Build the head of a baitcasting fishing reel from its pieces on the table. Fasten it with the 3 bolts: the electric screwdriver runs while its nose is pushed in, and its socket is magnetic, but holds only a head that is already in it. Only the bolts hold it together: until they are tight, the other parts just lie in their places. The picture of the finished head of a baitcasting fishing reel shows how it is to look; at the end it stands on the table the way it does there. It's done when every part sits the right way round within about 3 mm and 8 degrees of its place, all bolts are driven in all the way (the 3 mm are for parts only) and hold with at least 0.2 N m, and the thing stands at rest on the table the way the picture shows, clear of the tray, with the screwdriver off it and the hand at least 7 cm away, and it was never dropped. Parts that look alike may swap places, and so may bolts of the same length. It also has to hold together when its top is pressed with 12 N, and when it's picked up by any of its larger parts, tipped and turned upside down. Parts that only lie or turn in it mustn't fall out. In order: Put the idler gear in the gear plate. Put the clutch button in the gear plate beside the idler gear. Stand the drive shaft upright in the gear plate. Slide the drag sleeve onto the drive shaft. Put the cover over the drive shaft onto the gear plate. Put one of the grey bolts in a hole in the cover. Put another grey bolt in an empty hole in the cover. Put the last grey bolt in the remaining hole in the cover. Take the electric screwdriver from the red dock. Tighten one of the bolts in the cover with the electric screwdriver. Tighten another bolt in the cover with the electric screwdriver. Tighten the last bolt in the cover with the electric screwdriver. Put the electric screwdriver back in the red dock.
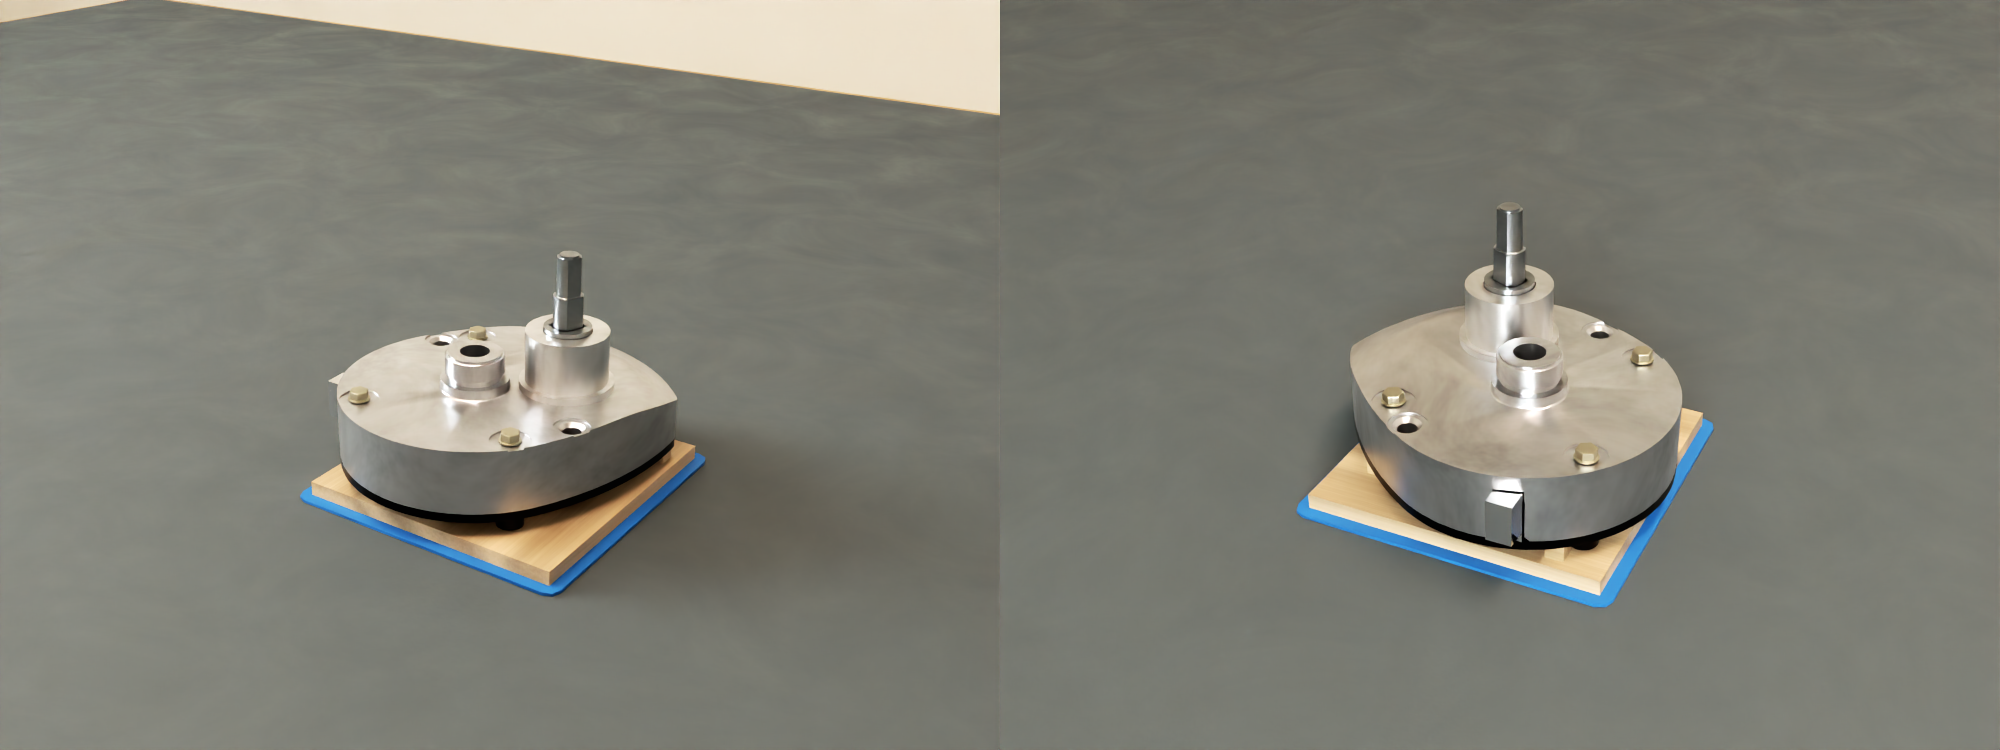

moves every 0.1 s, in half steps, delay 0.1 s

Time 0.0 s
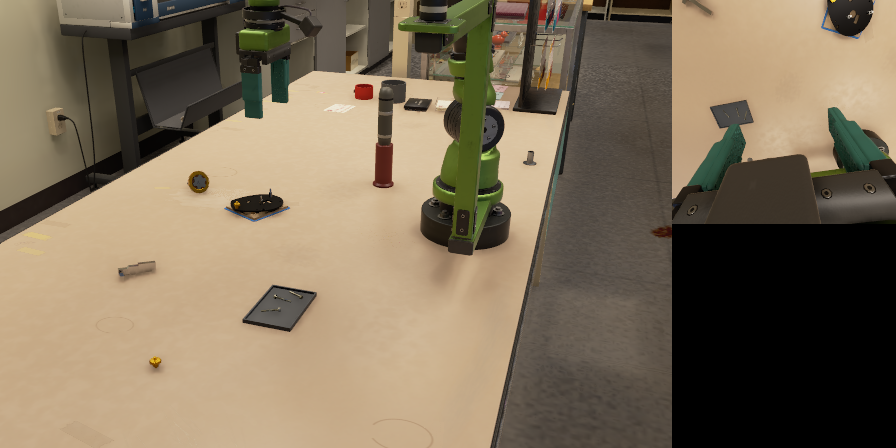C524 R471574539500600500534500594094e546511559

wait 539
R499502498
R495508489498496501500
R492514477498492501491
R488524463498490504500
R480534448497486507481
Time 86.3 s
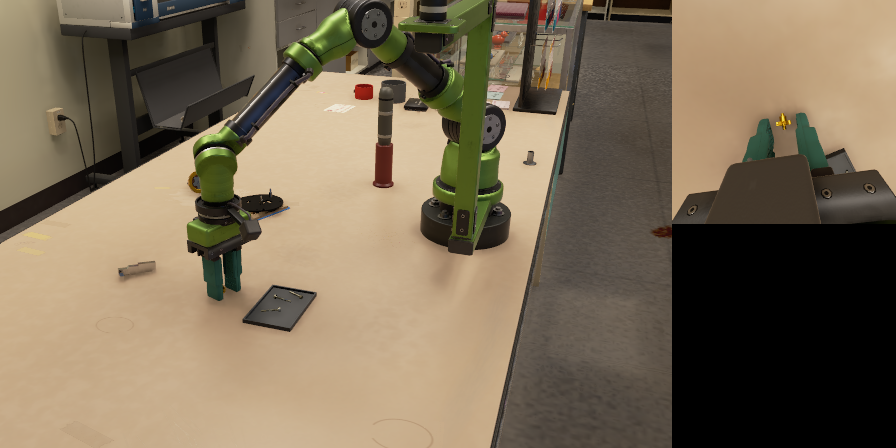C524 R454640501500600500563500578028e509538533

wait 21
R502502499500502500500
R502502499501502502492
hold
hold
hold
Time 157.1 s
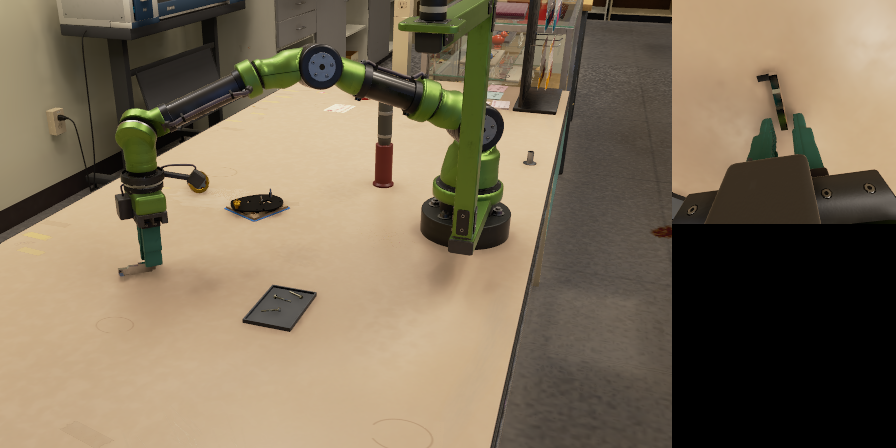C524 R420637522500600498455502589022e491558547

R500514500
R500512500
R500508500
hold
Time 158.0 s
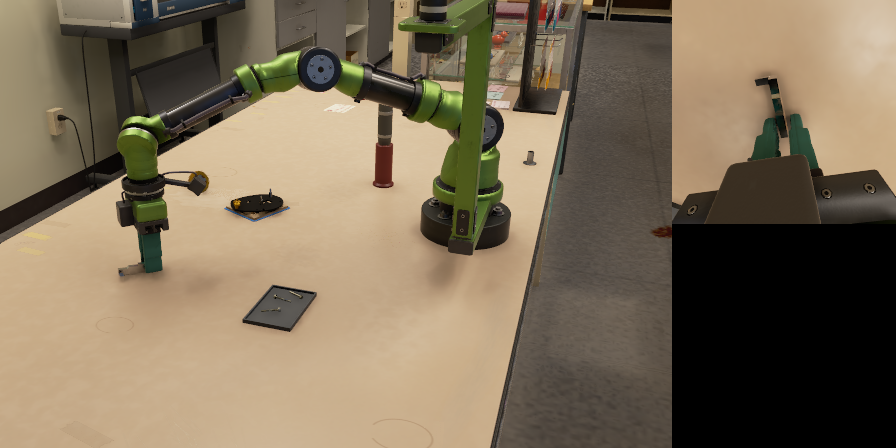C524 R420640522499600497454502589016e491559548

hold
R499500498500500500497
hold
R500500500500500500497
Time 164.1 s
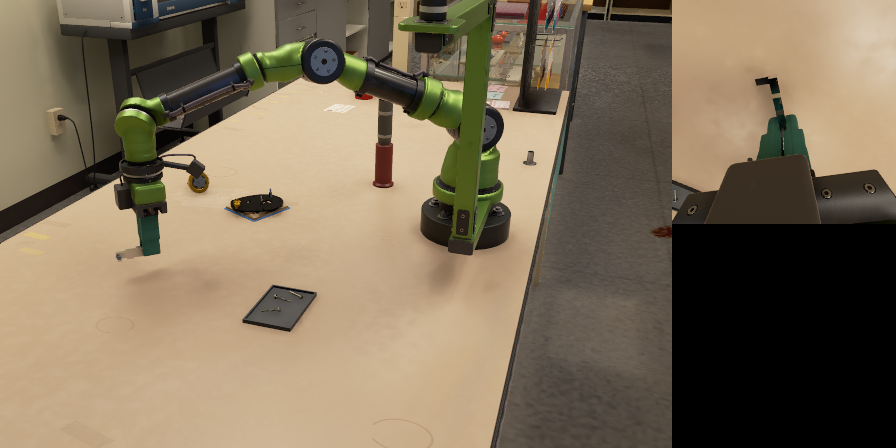C524 R420632522499600497454502589007e492556548

R521478525499514498500
R530474538501520497500
R540472550501528497500
R548472559499534496500
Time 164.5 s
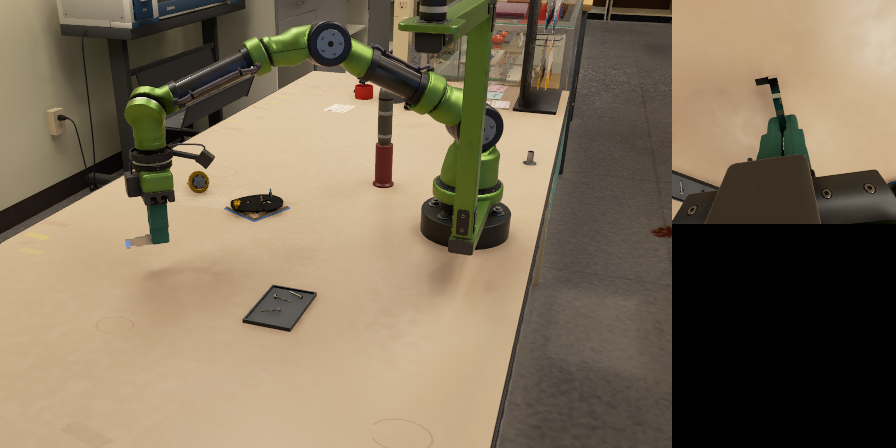C524 R425628527500600497464503593007e496547551

R552476564499538496500
R553482566499538496500
R554486568499538496500
R555490569499538496500
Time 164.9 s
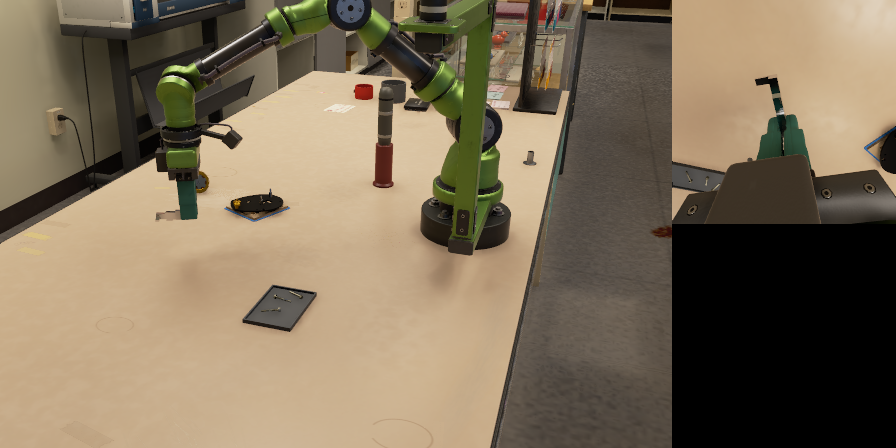C524 R436623541501600496491504600007e505534558

R557496568501538494500
R557500568501538494500
R555502566501538494500
R554504568501538494500
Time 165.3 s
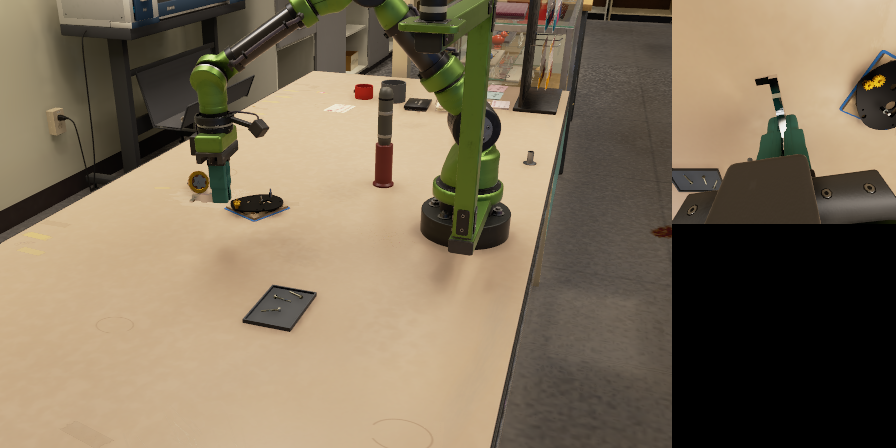C524 R448622556503600495521504598007e514526563

R554508568502538496500
R552510569502538496500
R551514567501536494500
R549520561501534494500
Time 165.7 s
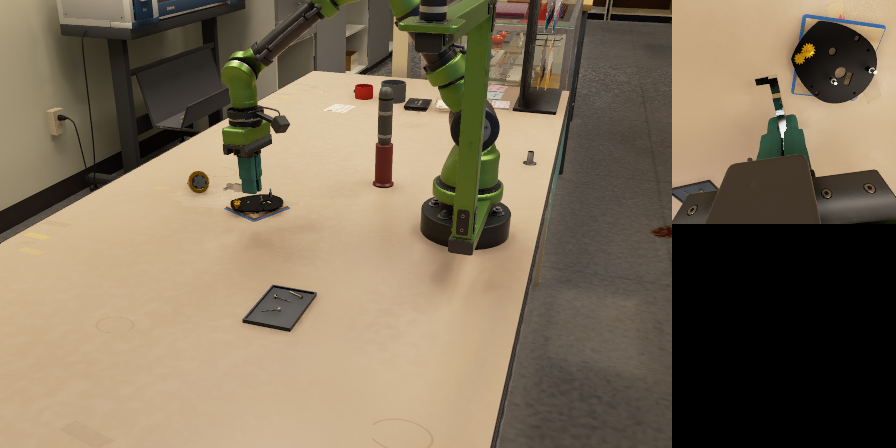C524 R460623571505600495549502587007e521521567

R541526552501530497500
R532532541501522497500
R521532525501514497500
R512528514502508499500
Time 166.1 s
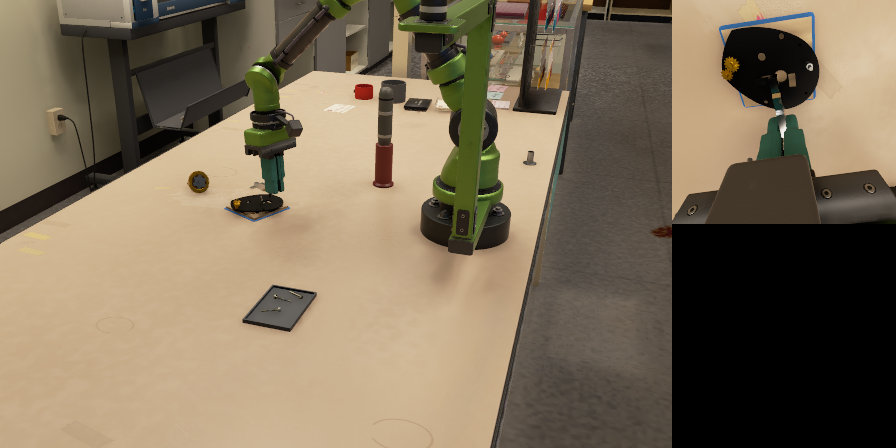C524 R470629583506600494567500574007e522520571

R504520507
R502514503
R500508500
hold
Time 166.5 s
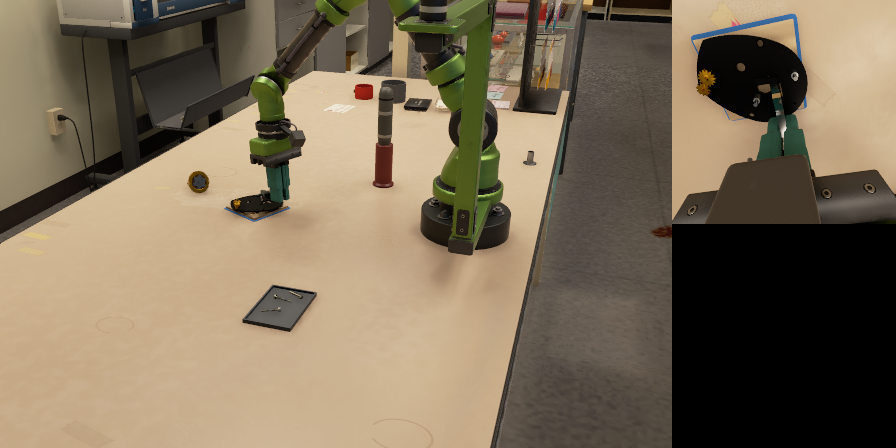C524 R471634585507600494569499572007e520522572

hold
hold
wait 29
R500502500498500497500
hold
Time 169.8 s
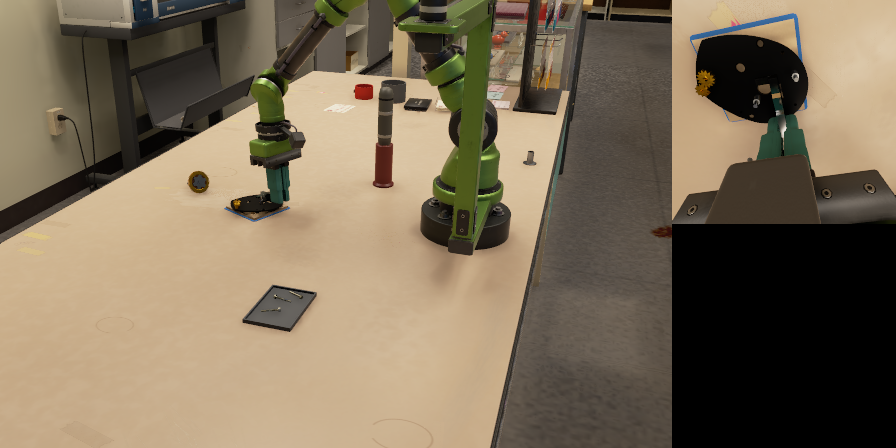C524 R471634585507600494569499572007e520522572

R500502500499500498500
R500502500
hold
hold
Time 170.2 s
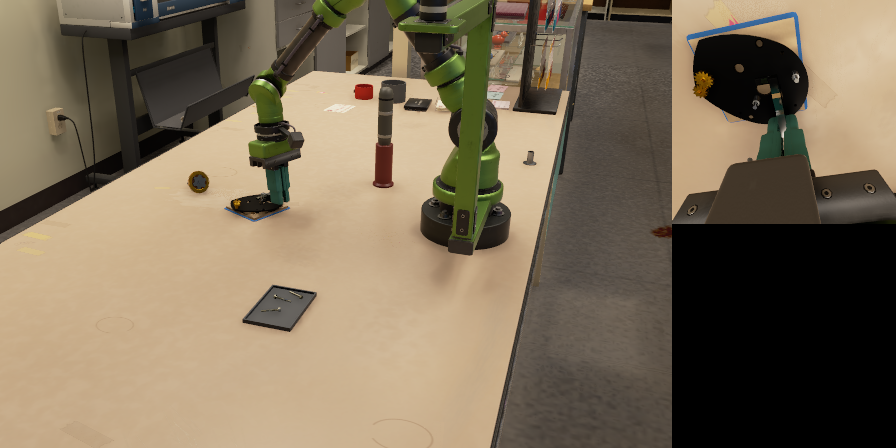C524 R471635585509599493569499572007e519523572

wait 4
R500502500
R500504500
hold
R501502502
hold
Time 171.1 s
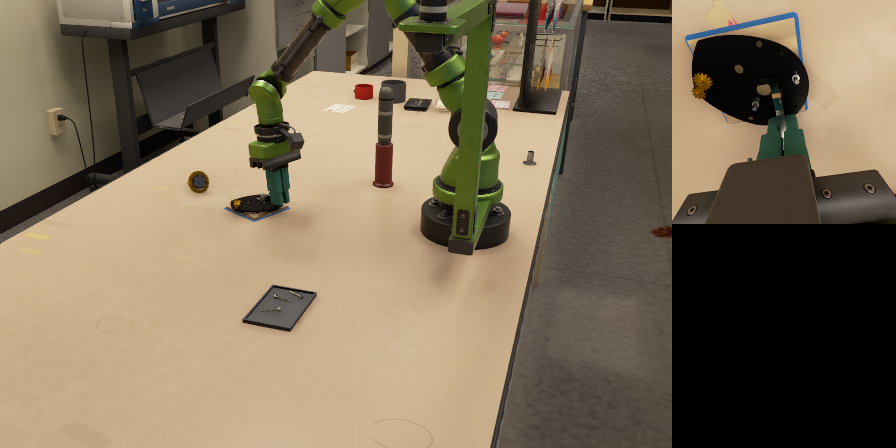C524 R471635585508599493569499572007e518523572

hold
R500502500
hold
R500504500
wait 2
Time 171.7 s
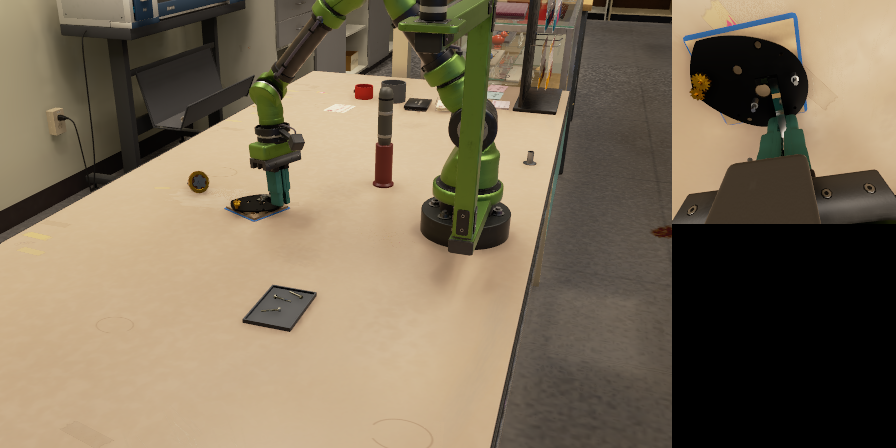C524 R472636585508599493569499572007e518523572

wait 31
R500504500499500498509
hold
hold
R500502500
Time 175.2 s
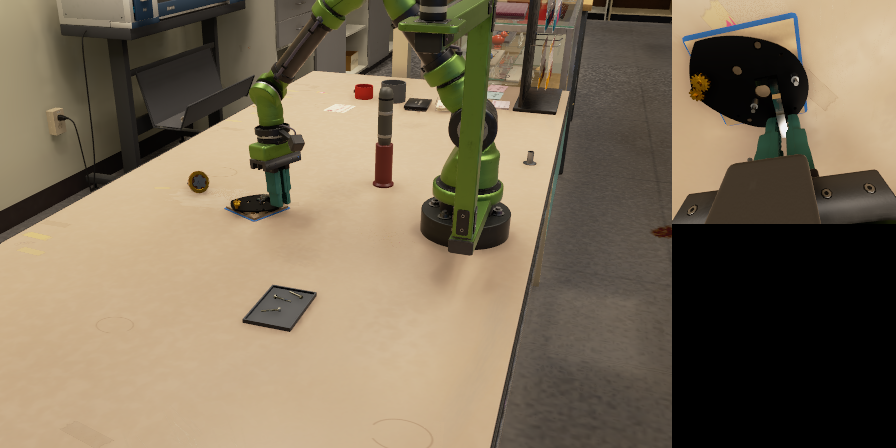C524 R472636585508599493569499572016e518523572

R500498500
R500492500
R498484501500500500509
R498474501
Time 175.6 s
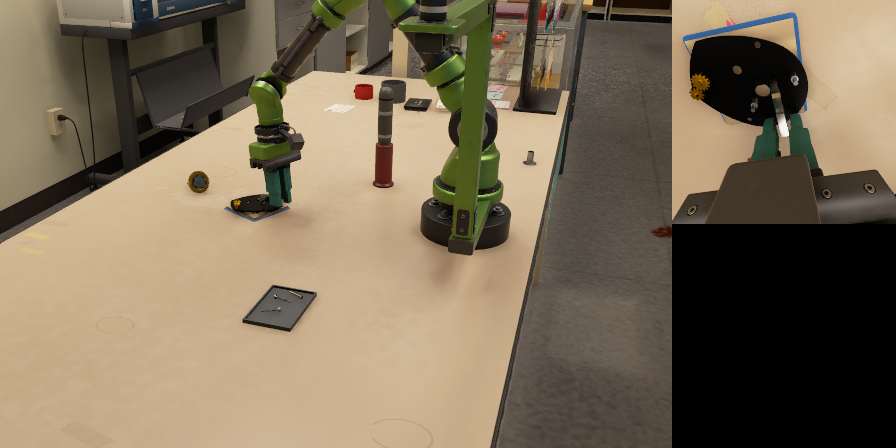C524 R472635585509599493569499572023e518523573

R498466501500500500505
R498468501
R500478500
R500488500
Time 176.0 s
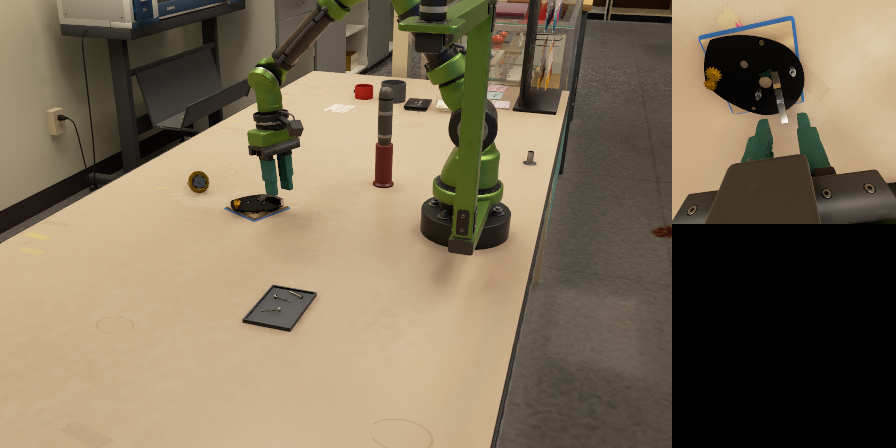C524 R471629585509599493569499572030e522521572

hold
hold
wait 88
R497498502
R492494505501500502500
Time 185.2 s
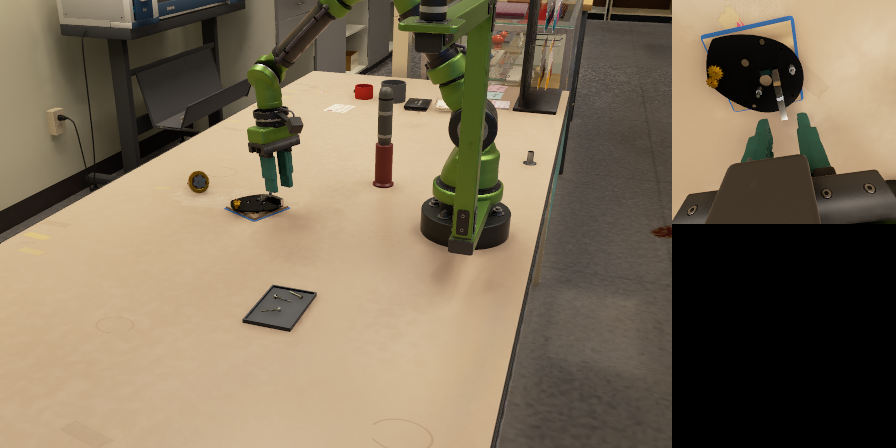C524 R471628585509599493569499572030e522520571

R483488514502502503500
R465480523504504502500
R450476533505504504504
R435474540507506507500
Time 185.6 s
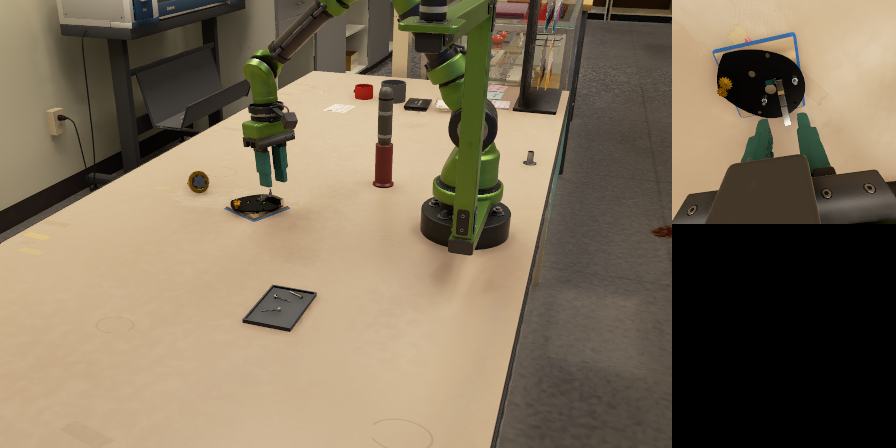C524 R467625588507600495571499571030e521521572

R426478548510508508500
R420484553510508508500
R416490555508508509500
R416498558509508511500
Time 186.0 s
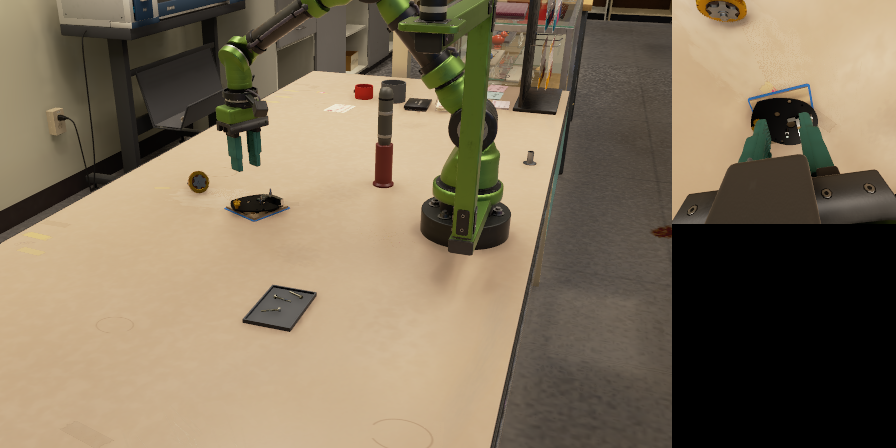C524 R451620599502600501574498567034e514526574

R417506556511508510500
R420512553511508510500
R426516548509506511500
R436520542507506510500
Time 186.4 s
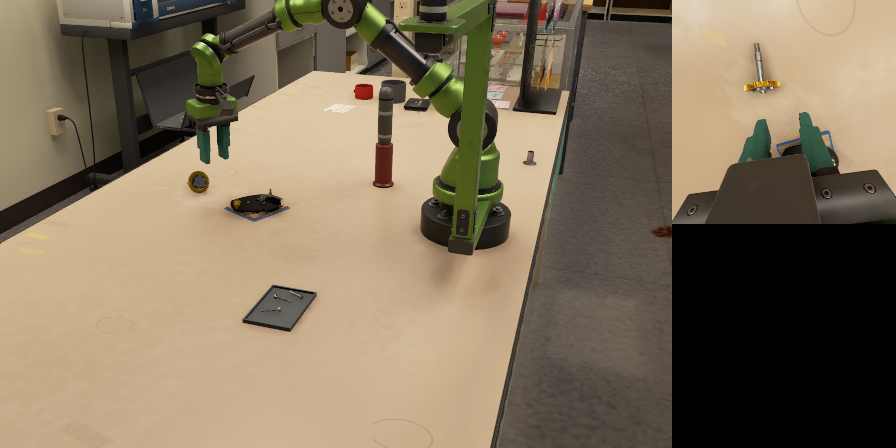C524 R433621611496600508578498562034e503538578

R451518532504504507500
R467514522503502505500
R481510515502502503500
hold
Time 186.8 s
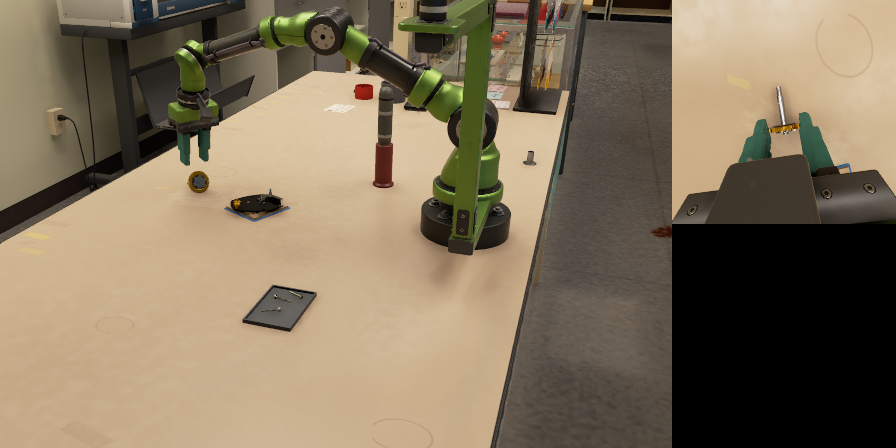C524 R422624618492599512580500560034e496550582

R498502501
hold
hold
hold
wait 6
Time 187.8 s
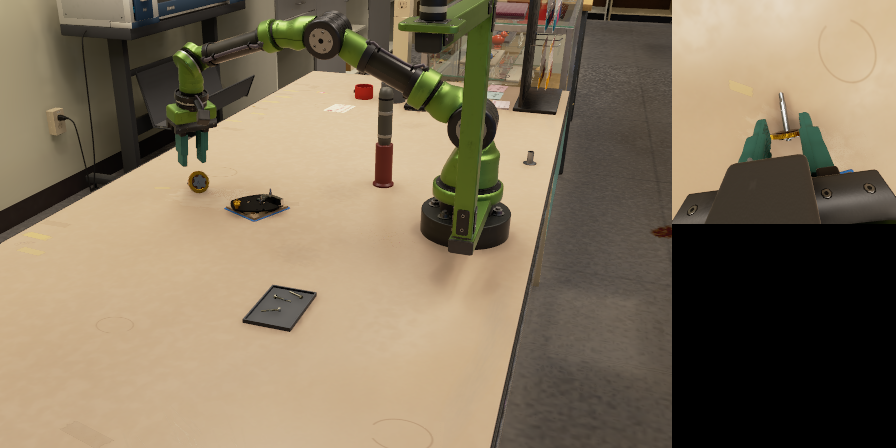C524 R421625619491599512581500559034e496551582

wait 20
R498504501
R498510501500500500496
R498518501
R498526501500500500492
R497530502
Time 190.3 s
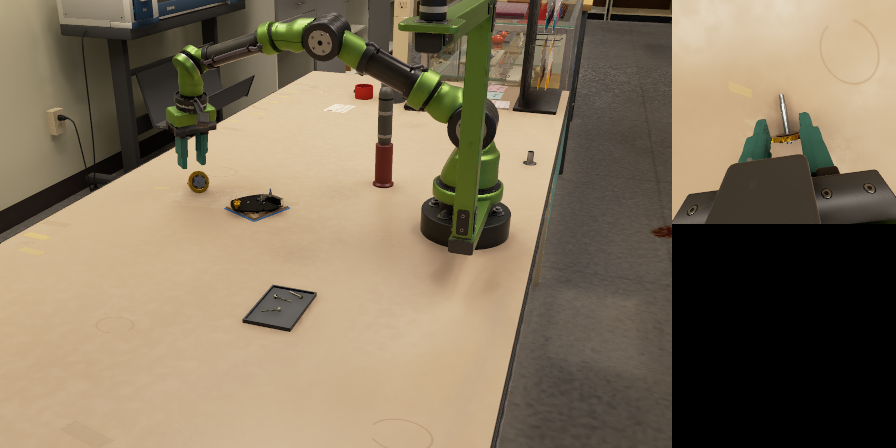C524 R420627619491599512581500559031e495552583

R497532502501500502496
R498532501
R498532501
R499524503
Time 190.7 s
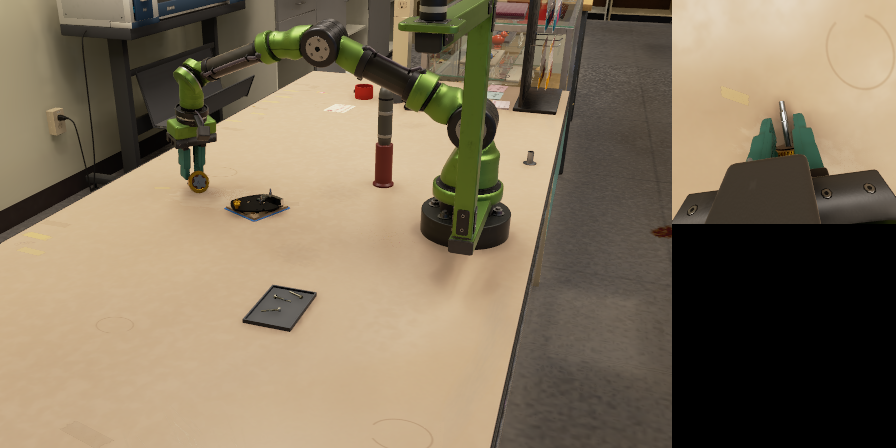C524 R420634619490599513581500559022e494555583

R499518503
R500514500
R500508500
hold
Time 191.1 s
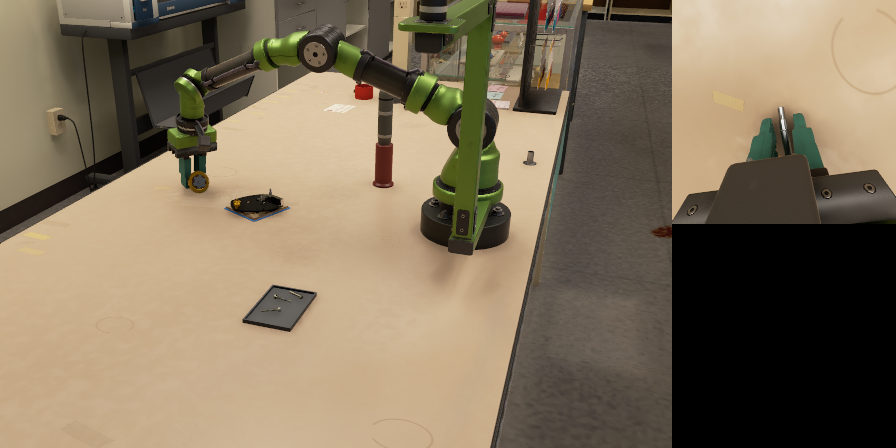C524 R420639620490599513581500559022e493557584

hold
R500500500500500500492
hold
hold
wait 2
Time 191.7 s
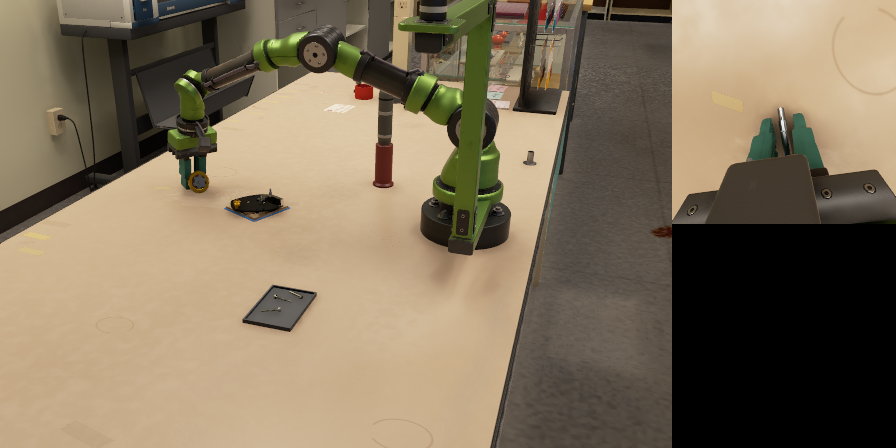C524 R420639620490599513581500559018e493557584

R500500500500500500494
hold
R500500500500500500497
hold
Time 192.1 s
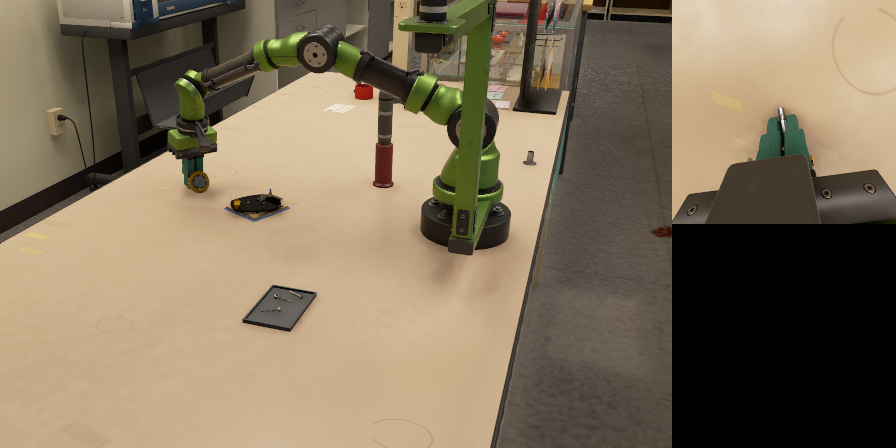C524 R420639620490599513581500559008e493557584

R500500500500500500497
R500498500
R500494500
R500484500
R500472500
R500468500
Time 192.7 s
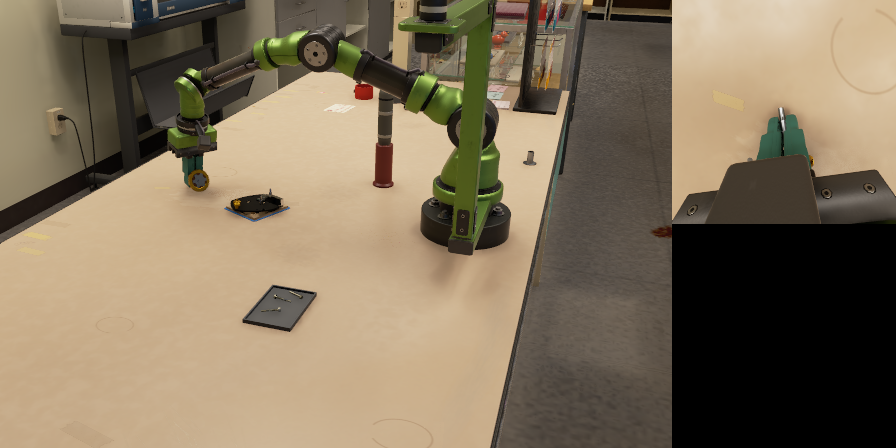C524 R420638620490599513581500559007e493556583

R500472500
R500480500
hold
hold
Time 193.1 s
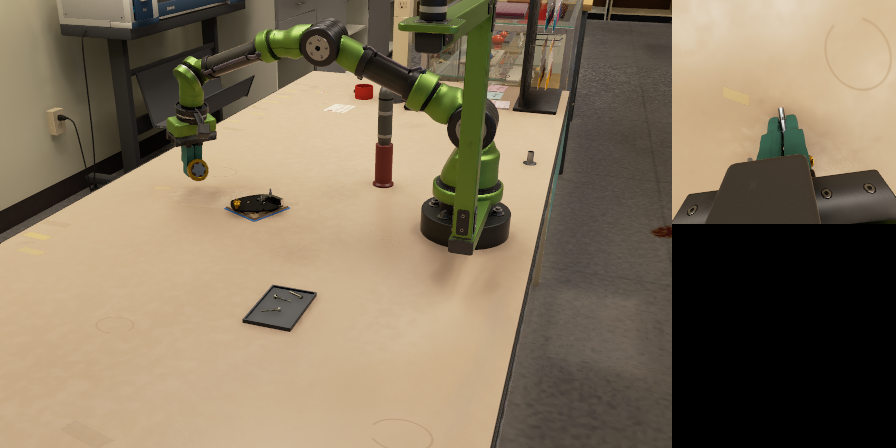C524 R420632620490599513581500559007e494554583

hold
hold
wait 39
R502498499500504500500
R506498498499510498500
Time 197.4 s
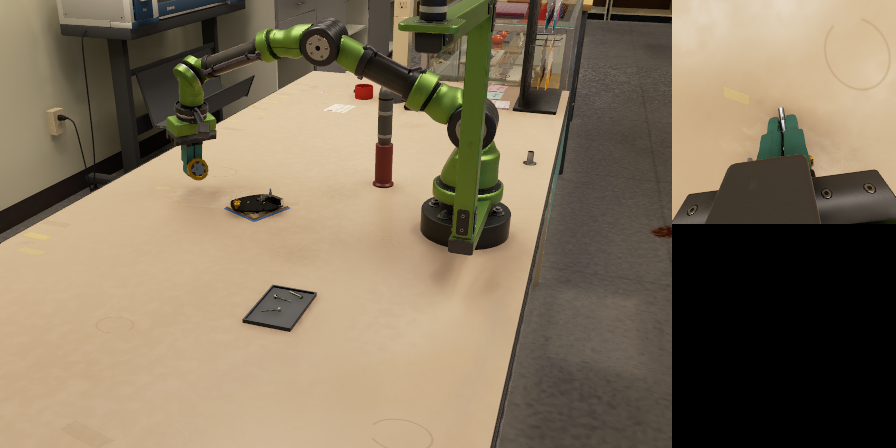C524 R420632620490599513581500559007e494554583

R512500500499518498500
R519502500499530498500
R526502500499540498500
R532502498499550498500
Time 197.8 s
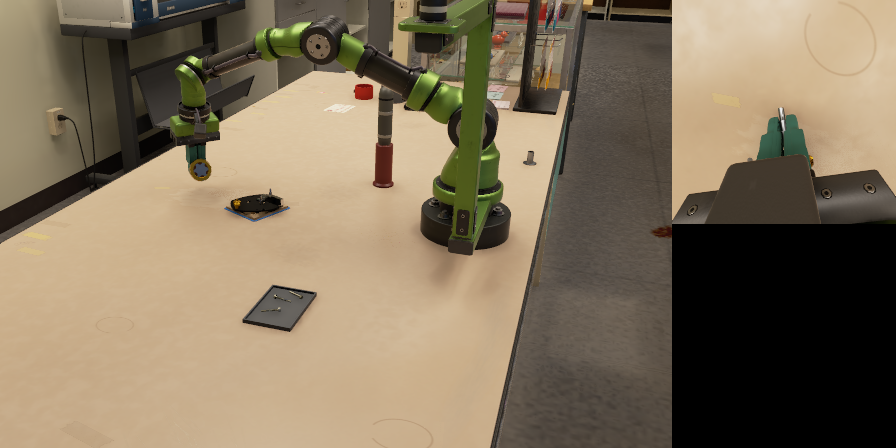C524 R423632620494599514590500543007e494553582

R538502499501556497500
R538502499502560499500
R537502498502560499500
R538504499502558499500
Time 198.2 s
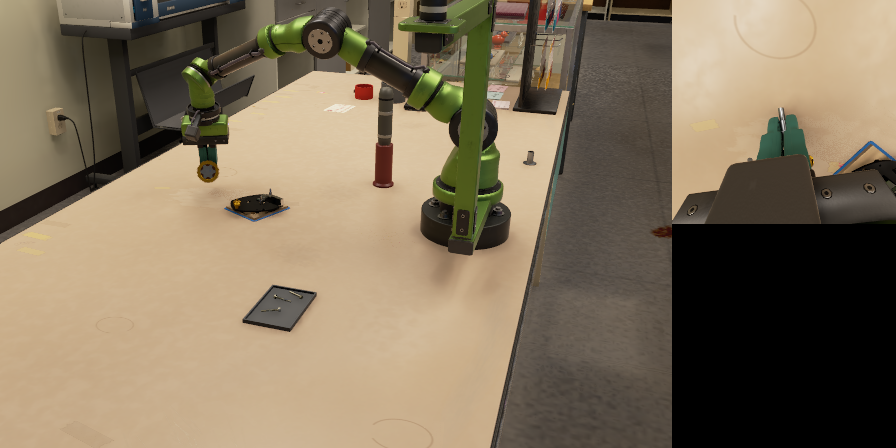C524 R431633619500599516600499501007e495549578

R533508500502550499500e505490490
R528512499503540498500
R521516499503530498500
R513518498502520499500
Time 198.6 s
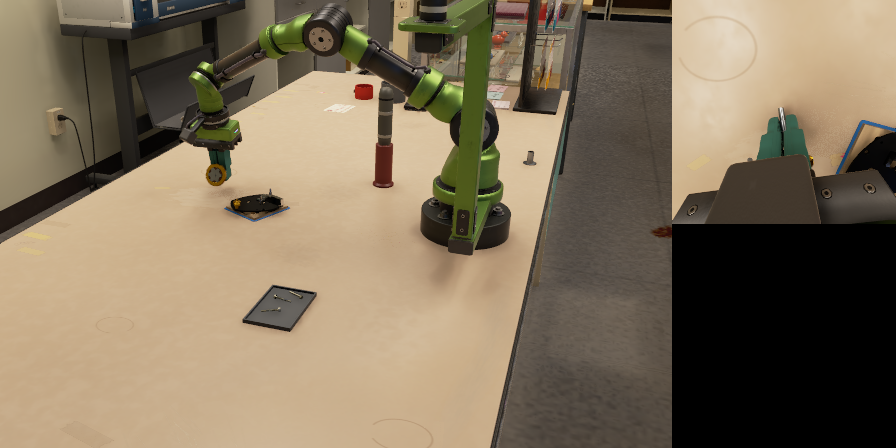C524 R438635619507598516594499466007e496547575

R506516498500510500500
R502512499
R500506500
R500502500500500500500
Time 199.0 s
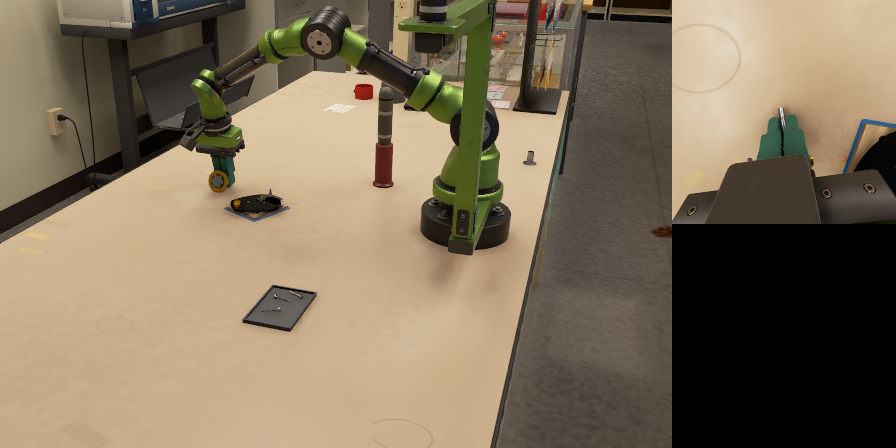C524 R439638619508598516592499460007e495548574

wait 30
R500502500
R500504500499500503500
R500506500
R500504500498500501515
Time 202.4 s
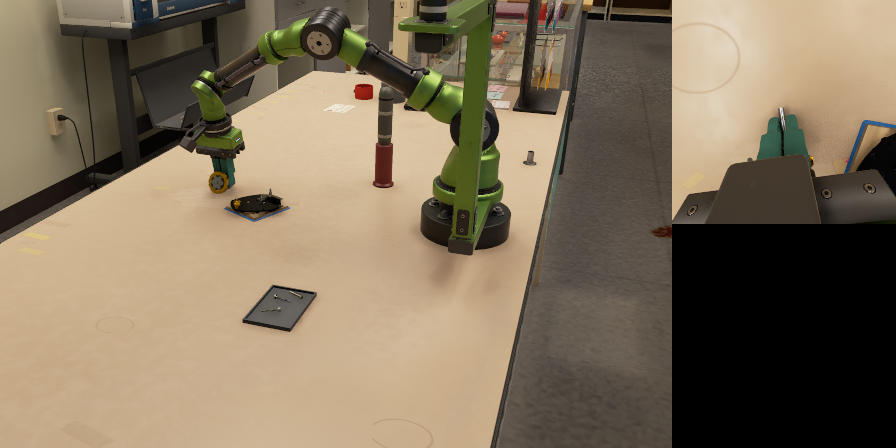C524 R439639619507598516592500460007e495549574

hold
R500502500
hold
hold
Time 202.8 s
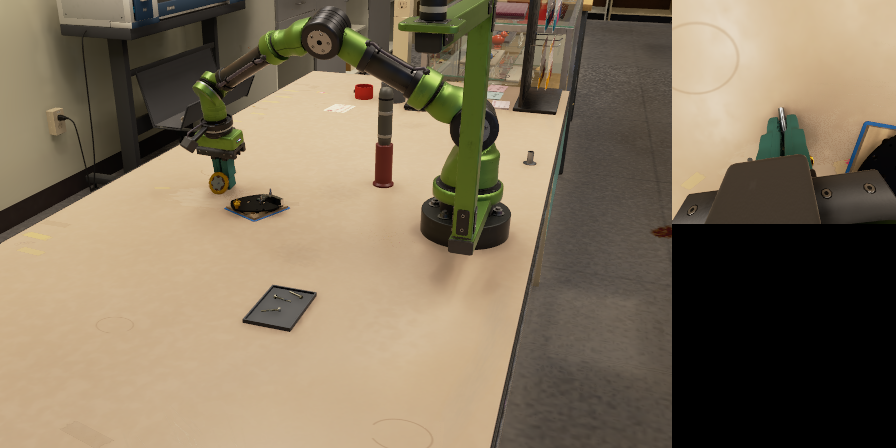C524 R439640619507599515592500460015e495549574

hold
R500498500
R500494500
R500486500500500500508
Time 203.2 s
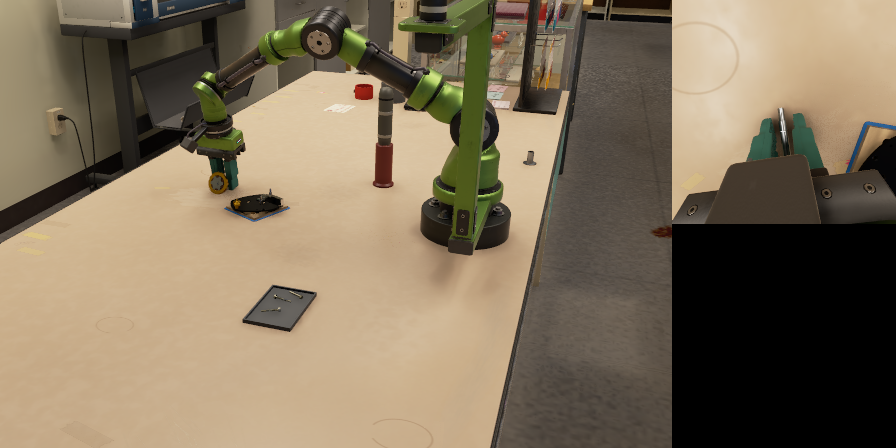C524 R439640619507599515592500460022e495549574

R499476498
R499468498
R499470498
R499478498
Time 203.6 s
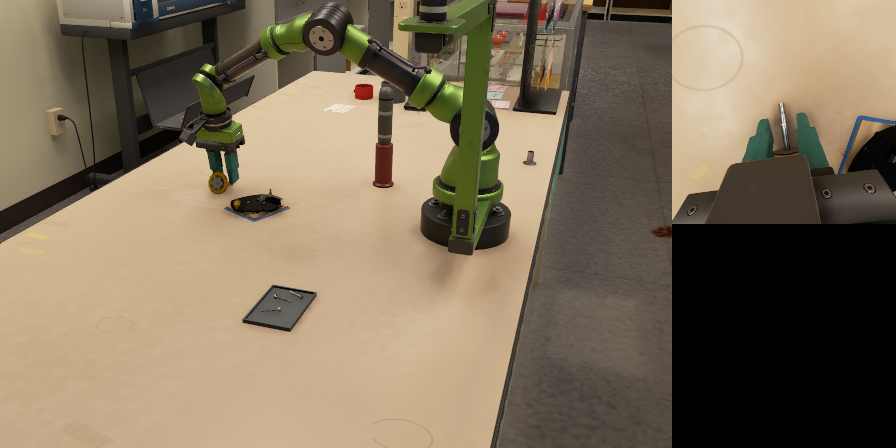C524 R439635619507599515592500460030e496546574

R500488500
hold
R500500500
hold
